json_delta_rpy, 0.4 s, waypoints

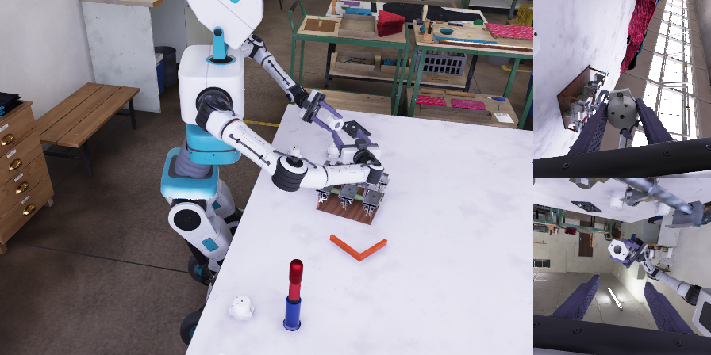R 510 -80 237, -11 99 -1, -99 -11 3, 83. L 502 100 187, 52 -84 -11, 45 16 88, 52. Base. Camera 127 -1575 1041, 6 83 -55, 100 -5 2

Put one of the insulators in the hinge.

{"right": {"position": {"x": 1.4, "y": 0.9, "z": -1.3}, "rotation": {"roll": 0.5, "pitch": 0.9, "yaw": -0.5}}, "left": {"position": {"x": 0.0, "y": -72.5, "z": 31.1}, "rotation": {"roll": -5.1, "pitch": -20.2, "yaw": -13.6}, "grip": 0.33}}
